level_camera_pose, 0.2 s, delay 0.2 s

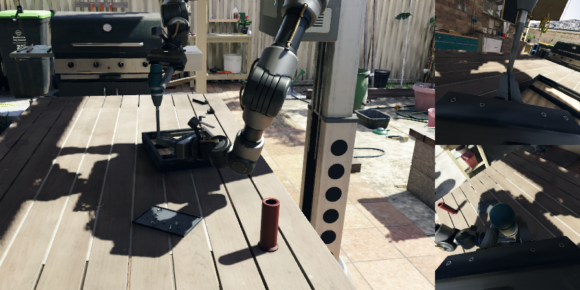R -177 257 1228, -26 65 -72, -94 0 34, 36. L -168 433 1226, -88 2 48, 48 1 88, 2. Base. Camera 543, 1 34 94, 100 -2 0
R456564557474565428406500534036 L458608557412502548548501588002 B500500500

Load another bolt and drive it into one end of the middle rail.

R456564557474564428406500534000 L458608556413502548548501587005
